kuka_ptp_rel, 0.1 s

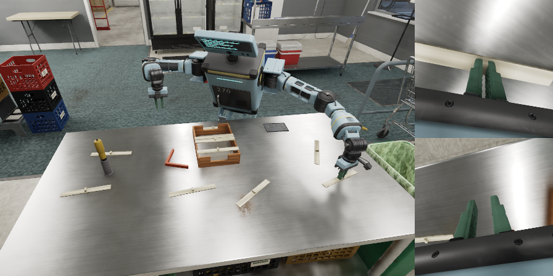R joints 122 76 -81 122 -84 99 16, 411 -371 941, 0 -1 -100, -50 87 -1, 22. L joints 103 72 -86 47 -85 77 22, 458 713 777, 0 0 -100, 74 -67 0, 7. Torso joints 360. Base. Camera 1532 400 1681, -74 -30 -60, -37 93 0

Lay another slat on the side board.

L: PTP_REL {A1 0.47, A2 0.27, A3 0.12, A4 0.33, A5 -0.29, A6 0.51, A7 0.11}
L: GRIP(0.0)
